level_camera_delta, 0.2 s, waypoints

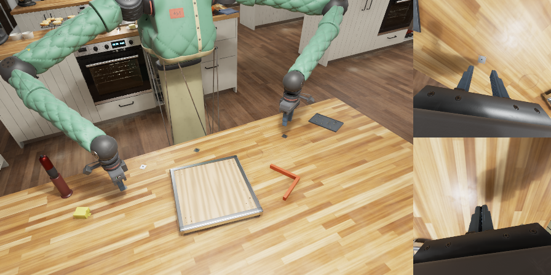R -391 762 650, 1 100 0, -57 1 82, 3. L 338 725 980, 1 100 0, -66 1 -75, 38. Base. Camera 821, -4 63 77, 100 7 0

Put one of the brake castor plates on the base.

R517482492501511500497 L500500500 B500500500
